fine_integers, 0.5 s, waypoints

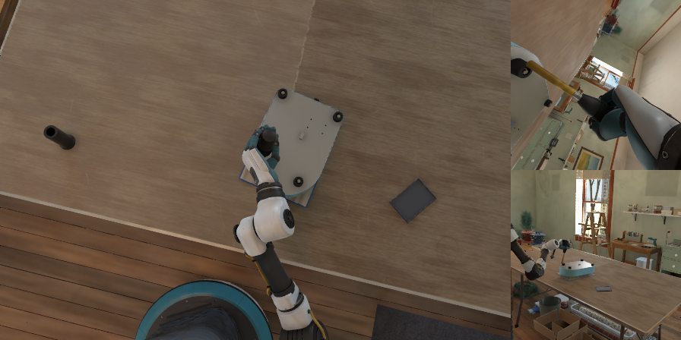R 570 -427 242, 69 -69 -23, 71 70 1, 0, tips 17 40 121, 23 55 124, 4 47 121, -12 50 120, -27 64 109. Base. Camera 312 -306 1259, 18 -6 -98, -29 -96 0
56996,-42724,24214,7126,16986,-5536,0,1698,4026,12129,2267,5466,12399,413,4735,12145,-1227,4987,12004,-2743,6406,10869,0,0,0

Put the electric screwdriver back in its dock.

56949,-42787,24123,7102,17010,-5570,0,1693,5958,11432,1986,3895,11796,416,4764,12104,-1200,4825,11939,-2756,6336,10849,-20,-16,-6
